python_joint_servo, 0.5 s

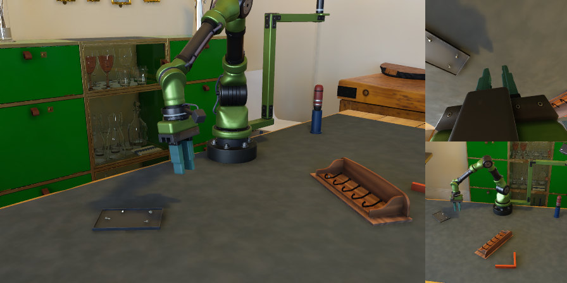R joints 36 25 -38 112 14 61 64, 176 -346 94, 14 4 -99, -16 99 1, 25. Camera 920 -933 443, -71 65 -29, 68 74 0
arm.servo_j([0.630, 0.429, -0.660, 1.952, 0.237, 1.057, 1.115])
arm.gripper.move(0.025)

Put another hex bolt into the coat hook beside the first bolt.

arm.servo_j([0.796, 0.684, -0.690, 1.753, 0.400, 1.065, 1.239])
